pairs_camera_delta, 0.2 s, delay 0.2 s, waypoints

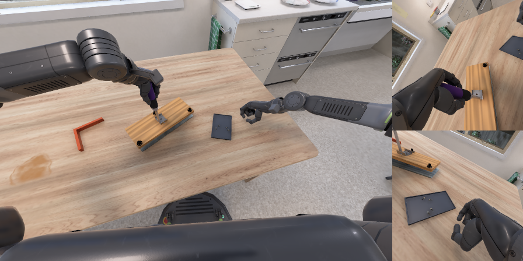R 239 -52 650, -28 63 72, -54 -73 43, 2, tips 17 35 106, 18 59 107, 6 43 74, -10 40 66, -22 39 60. L -163 -120 483, -12 53 84, -29 79 -54, 23, tips 14 -27 124, 23 -64 125, 6 -64 125, -10 -43 56, -22 -42 51. Base. Head -3 53. Camera 556, 0 -53 -85

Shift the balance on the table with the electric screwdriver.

R: position x=+0 y=+0 z=+0 rotation rx=-0.3 ry=+0.0 rz=+0.2 grip=-1 thumb thumb_x=+0 thumb_y=+0 thumb_z=+0 index index_x=+0 index_y=+0 index_z=+0 middle middle_x=+0 middle_y=+0 middle_z=+0 ring ring_x=+0 ring_y=+0 ring_z=-2 little little_x=+0 little_y=+0 little_z=-1 | L: position x=+0 y=+2 z=+0 rotation rx=-0.2 ry=+8.1 rz=+13.1 grip=-15 thumb thumb_x=+2 thumb_y=-24 thumb_z=-8 index index_x=-2 index_y=+15 index_z=-5 middle middle_x=+0 middle_y=+7 middle_z=-3 ring ring_x=+0 ring_y=+0 ring_z=+0 little little_x=+0 little_y=+0 little_z=+0 | base forward=+0 left=+0 turn_left=+0.0
